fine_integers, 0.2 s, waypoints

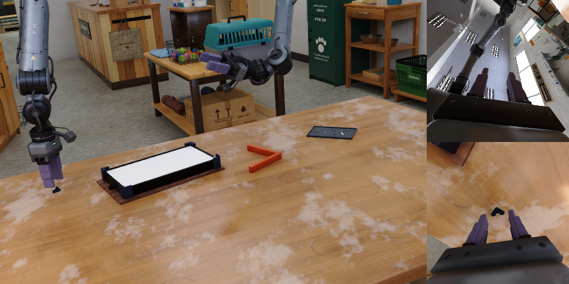R 75 -595 37, 0 0 -100, 80 -60 0, 46. L 116 -84 292, 8 -93 36, 92 -6 -38, 42. Base. Camera 1448 -786 583, -83 43 -35, 49 87 -10
7489,-59545,3738,-28132,-13975,-56,4579,11626,-8397,29166,7054,11922,-16332,4191,0,0,0

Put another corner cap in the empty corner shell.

7393,-59662,2822,-28186,-13963,-18,4579,11637,-8448,29156,7055,11901,-16332,4191,-22,3,-1
